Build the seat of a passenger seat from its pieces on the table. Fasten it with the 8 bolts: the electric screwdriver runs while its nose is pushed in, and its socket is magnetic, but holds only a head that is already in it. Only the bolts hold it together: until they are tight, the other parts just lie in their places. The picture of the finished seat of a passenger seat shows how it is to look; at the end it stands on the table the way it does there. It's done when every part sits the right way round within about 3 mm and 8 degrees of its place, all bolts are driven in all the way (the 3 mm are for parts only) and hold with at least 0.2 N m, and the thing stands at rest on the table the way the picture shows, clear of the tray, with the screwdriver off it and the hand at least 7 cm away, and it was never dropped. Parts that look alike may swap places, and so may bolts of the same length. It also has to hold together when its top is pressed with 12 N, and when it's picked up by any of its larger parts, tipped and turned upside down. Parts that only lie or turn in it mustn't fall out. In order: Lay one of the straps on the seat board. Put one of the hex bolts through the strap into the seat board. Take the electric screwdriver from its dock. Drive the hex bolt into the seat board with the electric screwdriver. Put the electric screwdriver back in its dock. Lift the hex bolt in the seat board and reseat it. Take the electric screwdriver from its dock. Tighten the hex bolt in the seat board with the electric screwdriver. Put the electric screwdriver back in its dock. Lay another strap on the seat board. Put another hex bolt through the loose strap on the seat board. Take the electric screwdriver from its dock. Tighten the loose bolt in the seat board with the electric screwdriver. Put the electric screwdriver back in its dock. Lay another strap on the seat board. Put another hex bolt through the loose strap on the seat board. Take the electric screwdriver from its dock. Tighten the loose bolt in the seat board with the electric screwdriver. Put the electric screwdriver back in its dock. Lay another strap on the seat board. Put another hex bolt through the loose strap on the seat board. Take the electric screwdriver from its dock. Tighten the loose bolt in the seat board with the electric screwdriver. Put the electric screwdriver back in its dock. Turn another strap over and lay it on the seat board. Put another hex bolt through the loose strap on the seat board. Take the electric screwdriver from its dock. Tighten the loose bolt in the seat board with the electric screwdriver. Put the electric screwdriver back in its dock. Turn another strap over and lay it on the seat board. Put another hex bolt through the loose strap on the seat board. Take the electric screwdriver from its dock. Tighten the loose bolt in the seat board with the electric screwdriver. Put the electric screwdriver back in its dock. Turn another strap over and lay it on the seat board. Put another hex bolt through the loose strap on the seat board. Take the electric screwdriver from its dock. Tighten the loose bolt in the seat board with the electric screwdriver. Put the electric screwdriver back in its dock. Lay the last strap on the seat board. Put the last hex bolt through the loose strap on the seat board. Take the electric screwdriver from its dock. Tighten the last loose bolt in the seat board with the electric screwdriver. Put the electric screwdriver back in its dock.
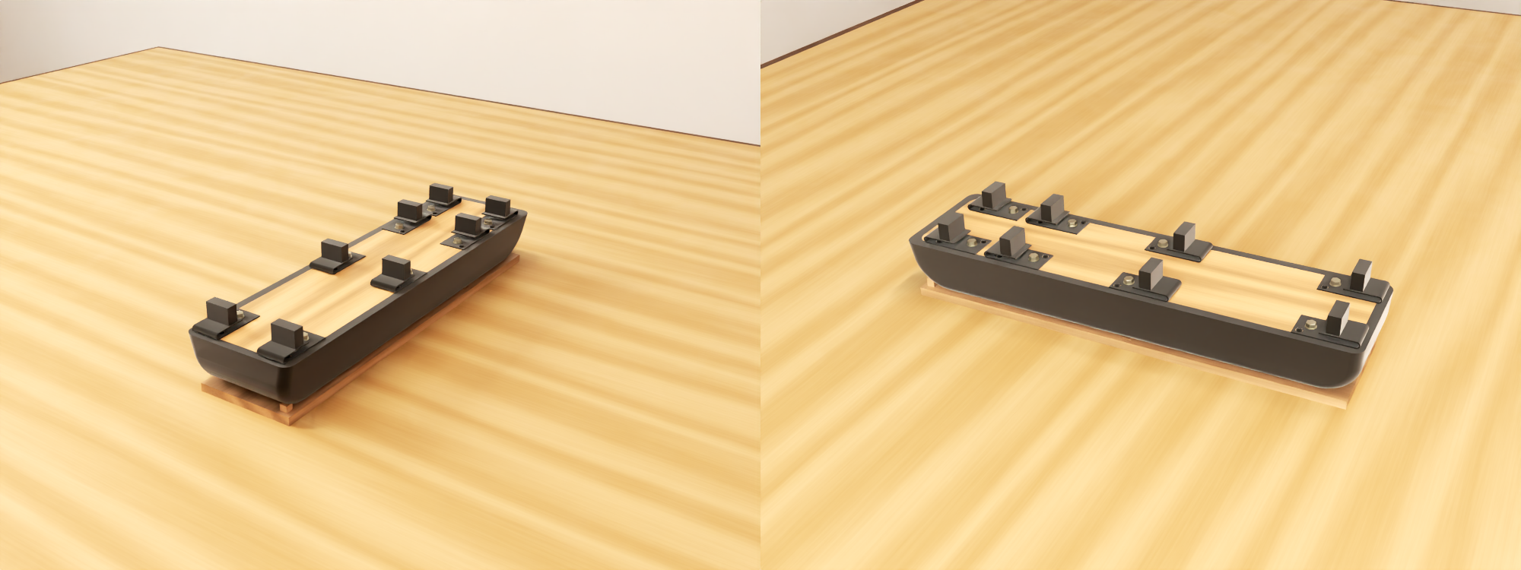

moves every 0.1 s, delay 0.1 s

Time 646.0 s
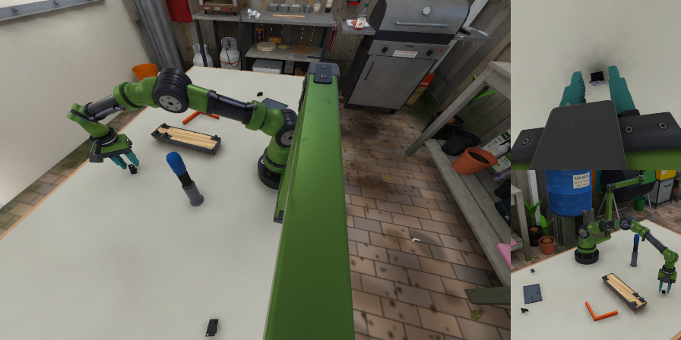C551 R379627360499600504594500533034e453547348

R500504500
R500501500
hold
hold
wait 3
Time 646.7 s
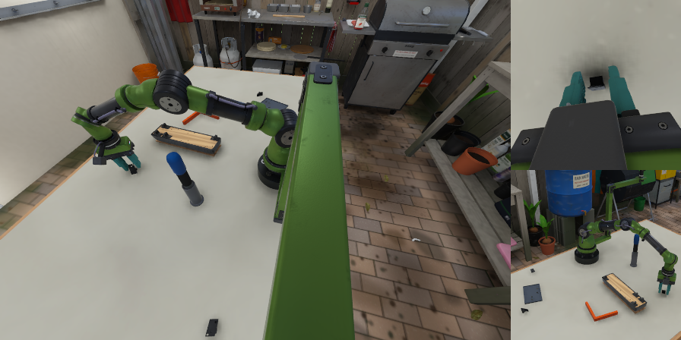C551 R379630360499600504594500533034e453548349

hold
R500500500499499500466
hold
R500500500500500500500
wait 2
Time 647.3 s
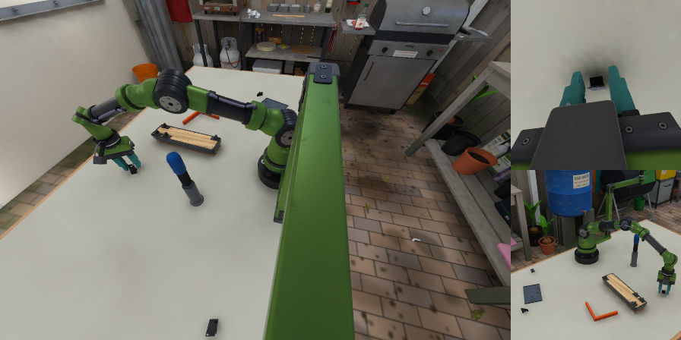C551 R379630360499600503594500534024e453548349

hold
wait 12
R500498500
R500493500
R503487500
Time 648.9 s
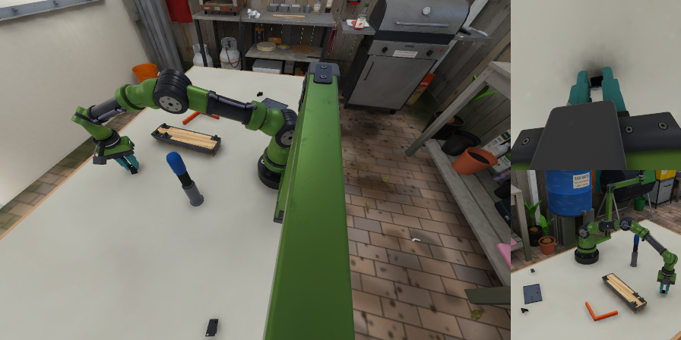C551 R379629360499600503594500534020e453548349

R508483501500499500500
R517485504500498500500
R529489507500498500500
R540494509499497500500
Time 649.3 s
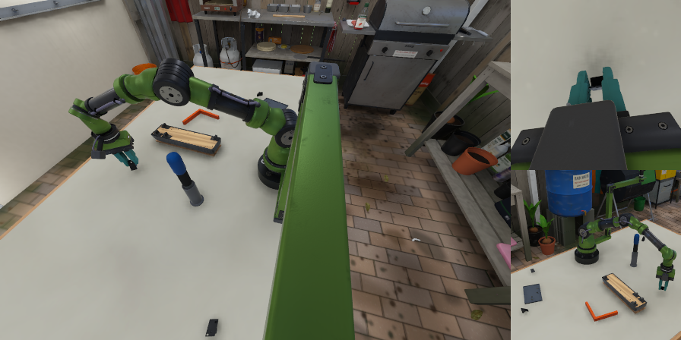C551 R383623361498600503594500535020e457541348

R548499513499496500500
R547503514499496499500
R540505512500497499500
R529506509500497499500
